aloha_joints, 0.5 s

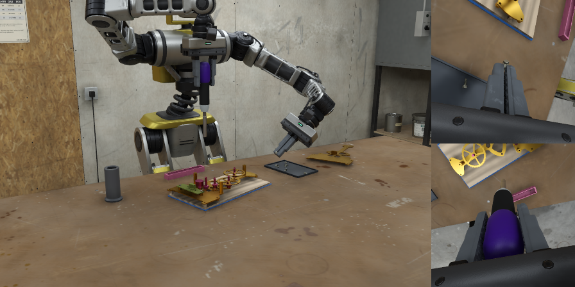R joints 119 33 -105 92 -65 91 56, 452 -140 301, -2 0 -100, 0 -100 0, 34. L joints 51 41 -61 81 -73 69 -36, 467 112 65, -10 -73 -68, -83 -31 45, 2. Torso joints 383. Base. Camera 1567 -702 450, -85 46 -25, 47 88 -1
[0.884, 0.723, -1.063, 1.417, -1.276, 1.206, -0.636, 0.02, 2.070, 0.583, -1.830, 1.613, -1.139, 1.592, 0.978, 0.31, 0.383, 0.000, 0.000, 0.000]

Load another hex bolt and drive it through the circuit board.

[0.718, 0.621, -0.868, 1.285, -1.028, 1.251, -1.340, 0.03, 2.050, 0.243, -1.793, 1.409, -1.085, 1.562, 1.110, 0.00, 0.383, 0.000, 0.000, 0.000]
